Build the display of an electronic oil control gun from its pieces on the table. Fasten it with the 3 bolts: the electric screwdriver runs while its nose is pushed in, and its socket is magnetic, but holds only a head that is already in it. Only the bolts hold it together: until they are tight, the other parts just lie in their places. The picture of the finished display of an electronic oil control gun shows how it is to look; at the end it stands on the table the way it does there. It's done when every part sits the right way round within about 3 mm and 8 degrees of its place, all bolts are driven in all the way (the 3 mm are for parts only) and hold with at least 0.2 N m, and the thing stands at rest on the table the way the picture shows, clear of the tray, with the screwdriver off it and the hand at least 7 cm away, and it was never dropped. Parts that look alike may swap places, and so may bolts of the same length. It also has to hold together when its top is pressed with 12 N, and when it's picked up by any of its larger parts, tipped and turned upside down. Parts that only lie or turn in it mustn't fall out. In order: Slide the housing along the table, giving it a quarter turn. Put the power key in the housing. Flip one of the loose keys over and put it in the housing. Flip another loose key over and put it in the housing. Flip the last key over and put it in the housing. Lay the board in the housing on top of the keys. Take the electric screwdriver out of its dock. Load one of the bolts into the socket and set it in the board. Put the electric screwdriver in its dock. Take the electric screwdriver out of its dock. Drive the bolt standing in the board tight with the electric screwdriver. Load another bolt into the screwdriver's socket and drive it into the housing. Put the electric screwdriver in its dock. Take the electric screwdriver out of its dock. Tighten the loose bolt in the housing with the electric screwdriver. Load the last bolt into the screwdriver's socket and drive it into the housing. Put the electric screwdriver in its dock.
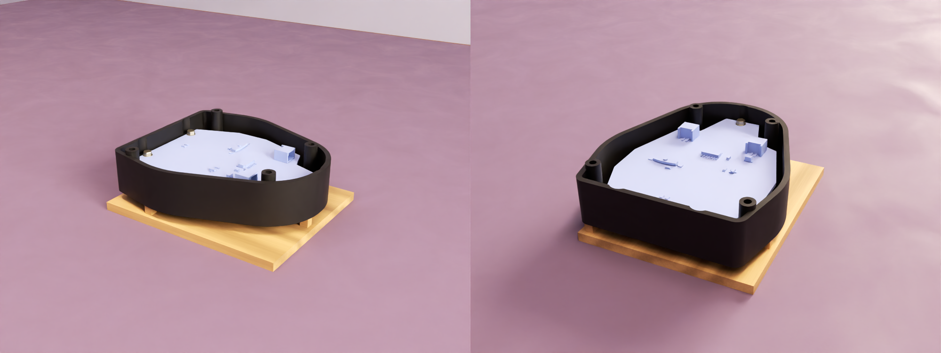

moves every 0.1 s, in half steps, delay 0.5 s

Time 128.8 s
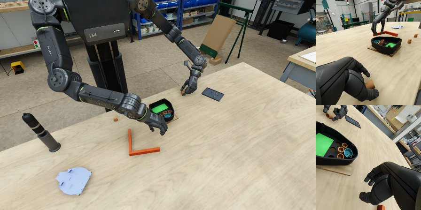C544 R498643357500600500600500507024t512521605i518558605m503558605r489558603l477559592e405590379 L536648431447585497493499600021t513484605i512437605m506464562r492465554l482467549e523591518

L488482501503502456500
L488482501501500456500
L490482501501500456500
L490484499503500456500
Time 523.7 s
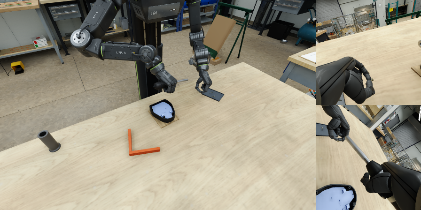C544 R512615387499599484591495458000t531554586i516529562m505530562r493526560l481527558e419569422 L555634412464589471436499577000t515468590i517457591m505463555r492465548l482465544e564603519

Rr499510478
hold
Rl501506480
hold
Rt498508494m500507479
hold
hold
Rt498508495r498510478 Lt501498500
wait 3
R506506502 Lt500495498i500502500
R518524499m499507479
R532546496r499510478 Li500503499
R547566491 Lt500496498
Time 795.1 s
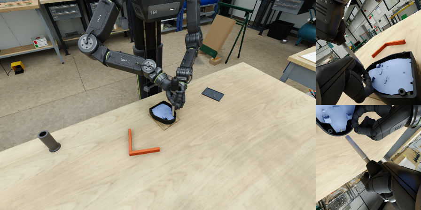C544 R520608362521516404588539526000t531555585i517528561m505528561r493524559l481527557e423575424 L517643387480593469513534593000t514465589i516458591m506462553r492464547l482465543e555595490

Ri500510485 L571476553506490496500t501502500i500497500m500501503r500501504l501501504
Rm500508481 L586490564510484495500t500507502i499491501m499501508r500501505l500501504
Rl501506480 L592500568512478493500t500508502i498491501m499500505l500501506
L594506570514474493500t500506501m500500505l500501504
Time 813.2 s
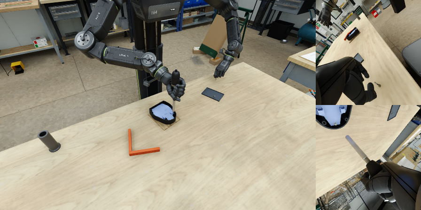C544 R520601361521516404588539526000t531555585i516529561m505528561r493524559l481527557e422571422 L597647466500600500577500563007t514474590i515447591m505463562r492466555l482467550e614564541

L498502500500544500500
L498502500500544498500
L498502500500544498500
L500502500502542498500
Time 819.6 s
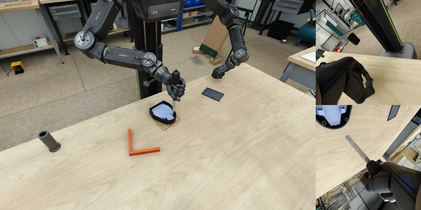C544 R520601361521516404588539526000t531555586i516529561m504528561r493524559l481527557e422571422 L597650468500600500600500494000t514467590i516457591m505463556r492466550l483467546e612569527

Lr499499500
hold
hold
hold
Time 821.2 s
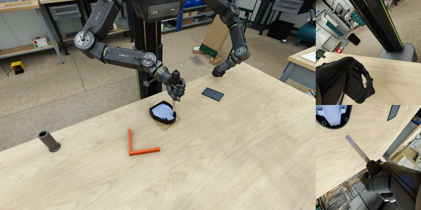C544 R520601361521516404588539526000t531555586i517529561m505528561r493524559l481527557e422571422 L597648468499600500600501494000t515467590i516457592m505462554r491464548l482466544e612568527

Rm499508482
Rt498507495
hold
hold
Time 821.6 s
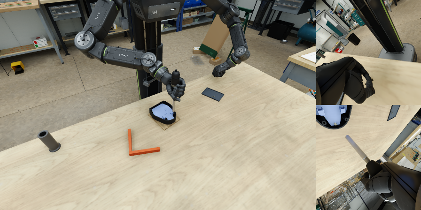C544 R520601361521516404588539526000t531555586i517529561m505528561r493524559l481527557e422571422 L597648468499600500600501494000t515467590i516457591m505462554r491464548l482466544e612568527

Rt497506497l500506480
hold
Rm500507481 Li501505497
hold
Ri500510484
hold
Rt497506497
Rm501508481
Rl501506480
hold
Ri501510484
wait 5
Rm500508481
hold
hold
hold
Li501505496
hold
hold
Rt496506497
hold
hold
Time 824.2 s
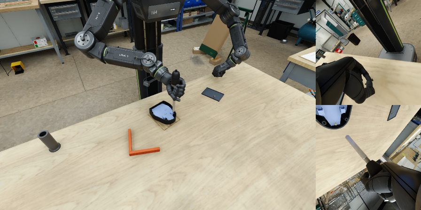C544 R520601361521516404588539526000t532555585i516529561m505528561r493524559l481527557e422571422 L597648468499600500600501494000t515467590i516457592m505462554r491464548l482466544e612568527

hold
hold
hold
Rt497507496m499508482
Rr499512478
hold
hold
hold
Rm500507481
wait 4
Rm501508481
hold
hold
hold
R498498504502500498500 L498498500500498500500
R495502510512506493500t498507495i502510484 L491494489500488500500
R491506517523514487500 L479492477500476500500
R488510523529520484500 L472488468500466500500
R488512525531522482500 L470488464498462500500
R486512523533522480500m500508482l500506480 L470488462498462500500
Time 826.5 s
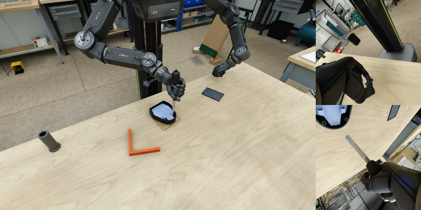C544 R520601361521516404588539526000t531555586i516529561m505528561r493524559l481527557e422571422 L597648468499600500600501494000t515467590i516457591m505462554r491464548l482466544e612568527

R486510523533522480500i501510484 L470488462498462500500
R486512523533522480500 L468488462500462500500
R486512523533522480500 L470488464500460500500
R488512523533522482500t497506497 L468488462498460500500
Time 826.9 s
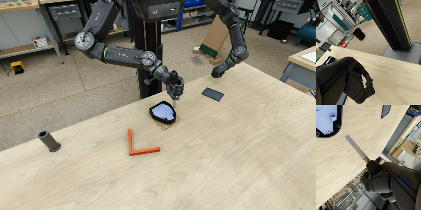C544 R518603365514529405594527522000t532555585i517528561m505528561r493524559l481527557e421574424 L593647463500600500599500512000t515467590i516457591m505462554r491464548l482466544e612569528

R488512523533522482500 L470486462498460500500e500500496
R488512523533522482500m499507481r498512478 L470486464498462500500
R486512523531522480500i500510485 L470486464498462500500
R484514523531522480500 L468488464498462500500
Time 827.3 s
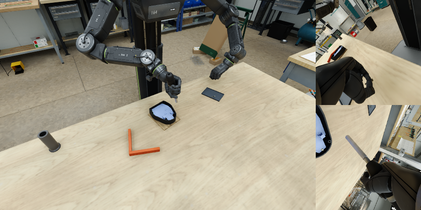C544 R516606369506547412599511513000t532555585i517528561m505528561r493524559l481527557e420576427 L588645456500600501594500535000t515467590i516457591m505462554r491464548l482466544e611570528

R484512523531522480500 L468488464500462500500
R486512523533522482500t496506496 L470488464500460500500
R486512523533520482500 L470486464500460500500
R487512521533520480500l501506480 L468486464498460500500
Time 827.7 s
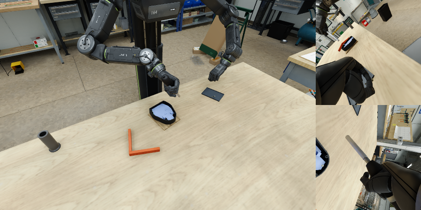C544 R514609373501564423600498500000t532555585i517529561m504528561r493524559l481527557e420578430 L583643448500600500582500557000t515467590i516457591m505462554r491464548l482466544e611570527

R485514521533522480500m500508481r499512478 L468486464498462500500
R485512521531522482500 L468486462498462502500
R484512523531522482500 L470486462498460502500
R486512523531522482500m501508481e489504513 L470486462500460502500
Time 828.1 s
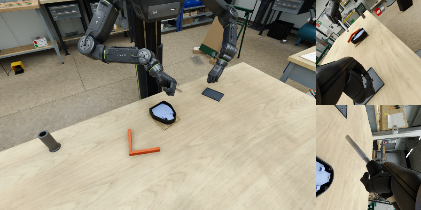C544 R511612377500578437598487485000t531555585i516529561m504528561r492524559l481527557e418580433 L577641442500600501566499575000t515467590i516457591m505462554r491464548l482466544e610572525

R487512521533522482500t497507497i501510484 L472486462500460502500
R485514521533522482500 L472486464500460504500
R485514521533522480500 L472486464500462506500
R483514521531522480500 L472488464500462506500
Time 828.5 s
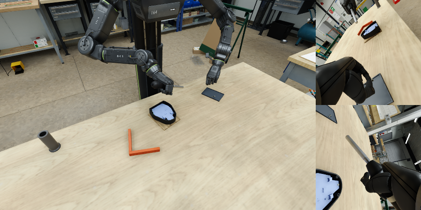C544 R508616381503588453593480469000t531555585i516529561m504528561r493524559l481527557e416582437 L572639435500600500546500589000t515467590i516457591m505462554r491464548l482466544e606576523

R485512519529520482500 L472488464499462508500
R489508513521514489500 L474488464499462510500
R495502508510506495500 L474488466499464512500
L474488466499464512500
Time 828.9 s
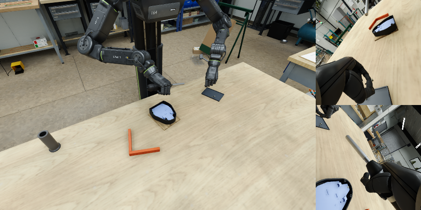C544 R506619385509595472585478452000t531554586i516529561m505528561r493524559l481527557e414582440 L567636427497600500523500597000t515467590i516457591m505462554r491464548l482466544e600583519

Rt497508495 L474490466499464514500
L474490468497464514500e458520473
L474488468497464514500
Rm500508481 L474486468499464514500
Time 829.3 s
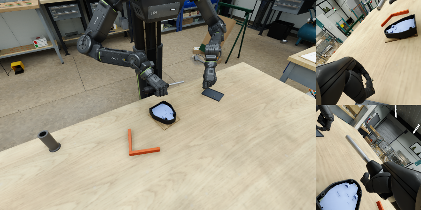C544 R504621388515598484578478442000t531554586i516529561m505528561r493524559l481527557e413583443 L562634421491600499500501600000t515467590i516457591m505462554r491464548l482466544e593588515

R500498504 L474488468499464514500
L476488468499464514500
L478490471499468512500
Rt497508494 L485492481499478508500
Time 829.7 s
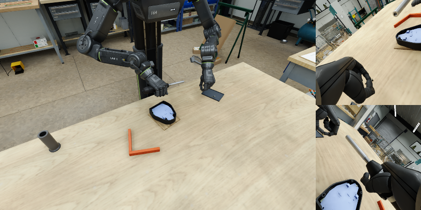C544 R504621388515598484578478442000t531554586i516529561m505528561r493524559l481527557e413583443 L557632414483598496478500597000t515467590i516457591m505462554r491464548l482466544e585592510

hold
hold
L500500504498500500500
Ri502510484
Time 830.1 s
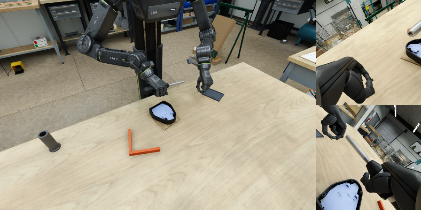C544 R504621388515598484578478442000t531554586i516529561m505528561r493524559l481527557e413583443 L553631408476597491457497590000t515467590i516457591m505462554r491464548l482466544e577595505

hold
Rt498507496
Rt497507496
L502498502
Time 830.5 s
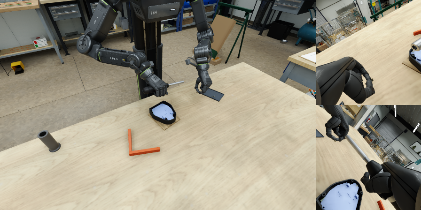C544 R504621388515598484578478442000t531555585i516529561m505528561r493524559l481527557e413583443 L552630407474596490453497588000t515467590i516457591m505462554r491464548l482466544e575596504

Rt496507496
Ri501510484
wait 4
Rm499508482
hold
Rt497507496
hold
R504500502i501510484
R514514501m500507481
R528532498
R547556493
R561570490
R563570492
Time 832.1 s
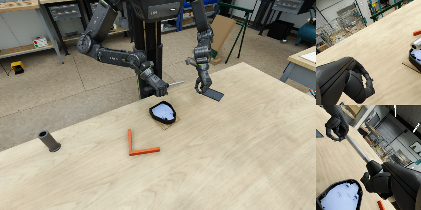C544 R504621388515598484578478442000t531555585i517529561m504528561r493524559l481527557e413583443 L552630407475596489453497588000t515467590i516457591m505462554r491464548l482466544e575596504

R556558498m501508482
R546536507i500510485
R535514512
R521502511
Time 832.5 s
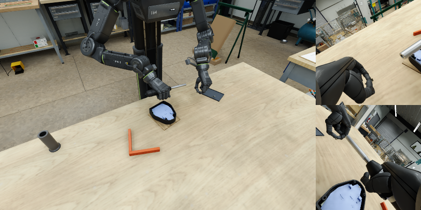C544 R510628387515598485578478442000t531555585i516529561m504528561r493524559l481527557e421588443 L552630407475596489453497588000t515467590i516457591m505462554r491464548l482466544e575596504

Rt498507496
hold
hold
hold
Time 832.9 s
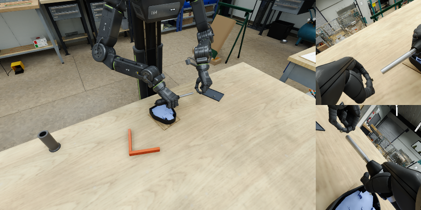C544 R520638386515598484578478442000t531555585i516529561m505528561r493524559l481527557e431593444 L552630407475596489453497588000t515467590i516457591m505462554r491464548l482466544e575596504

Rm500507481
Ri501510484
hold
hold
hold
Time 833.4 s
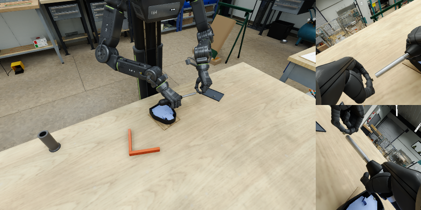C544 R522639387515598484578478442000t532555585i516529561m505528561r493524559l481527557e432594444 L552630407475596489453497588000t515467590i516457591m505462554r491464548l482466544e575596504

hold
hold
Rr499512479
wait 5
Rt497508495
hold
hold
hold
R498496506506502502500
R493496510514502507500
R491496511521502511500
R491496511527502516500
R491496511529502516500
R489496511529504516500t496507496
R493496512523502514500m499508482
R499496510517502509500
R503498510510500507500
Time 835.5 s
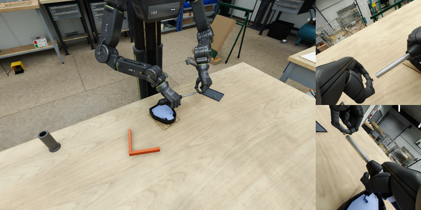C544 R520639388511599493578487439000t532555585i516529561m505528561r493524559l481527557e432593442 L552630407475596489453497588000t515467590i516457591m505462554r491464548l482466544e575596504

hold
hold
Rm500507481
hold
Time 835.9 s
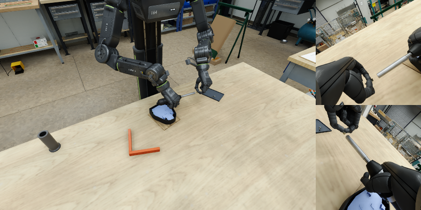C544 R519639391502600509578504437000t531555586i516529561m504528561r493524559l481527557e434591438 L552630407475596489453497588000t515467590i516457591m505462554r491464548l482466544e575596504

hold
hold
Rm501508481
hold
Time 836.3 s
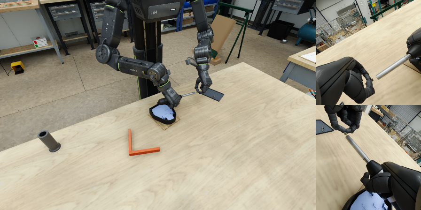C544 R519639391500599512578507438000t531555586i516529561m505528561r493524559l481527557e435591437 L552630407475596489453497588000t515467590i516457591m505462554r491464548l482466544e575596504

Ri502510484
hold
hold
Rt497507496
hold
Rr498512478
Rt497507495i501510484
hold
hold
Rm500508482
R502496502
R504496502
R508496505498500498500 Lt499497500
R512496505
R512496505
R508496505498500500500 Lt500498499
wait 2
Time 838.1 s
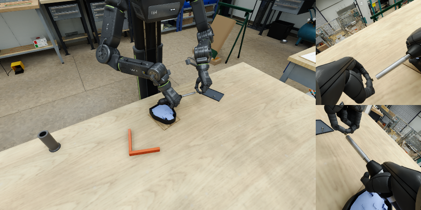C544 R520639391500599512578507437000t531555585i517529561m505528561r492523559l481527557e436591437 L552630407475596489453497588000t515467590i516457591m505462554r491464548l482466544e575596504

hold
Rr499512479
hold
hold
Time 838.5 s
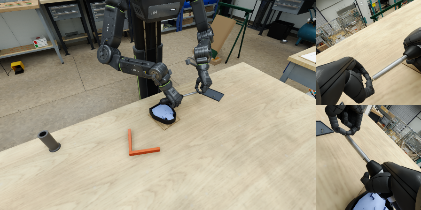C544 R521639392501599511578506437000t531555585i517529561m505528561r492523559l481527557e437592438 L552630407474596489453497588000t514467590i516457591m505462554r491464548l482466544e575596504

R502498502
Ri500510484m499507481
R504498504
R504498504
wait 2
Rm500507481
hold
Ri501510484
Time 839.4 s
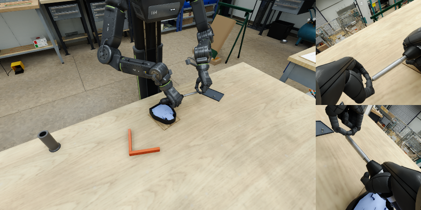C544 R521639392501599511578506437000t531555585i516529561m504528561r493524559l481527557e437592438 L552630407475596489453497588000t514467590i516457591m505462554r491464548l482466544e575596504

hold
Rm501507481
R502496500492500497500
R502496496484500493500t498507496
R502496494481500489500
R502496496479498489500
R502496498484498493500t496507496
